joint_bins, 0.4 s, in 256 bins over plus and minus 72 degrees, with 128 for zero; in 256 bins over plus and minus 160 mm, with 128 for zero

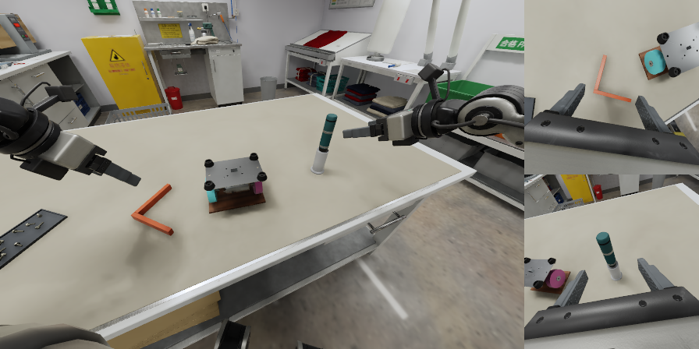R joints 96 55 -94 101 -92 32 6, 582 -139 203, 63 58 -52, 68 -73 0, 89. L joints 141 108 -114 135 -92 95 23, 320 381 171, 42 -5 -91, -11 -99 1, 90. Torso joints 295. Base. Head 13 42. Camera 122 19 415, 73 17 -67, 22 -98 0

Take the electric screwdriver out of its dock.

127 127 128 127 128 126 127 207 113 146 145 119 119 134 120 224 127 128 128 128 128 128
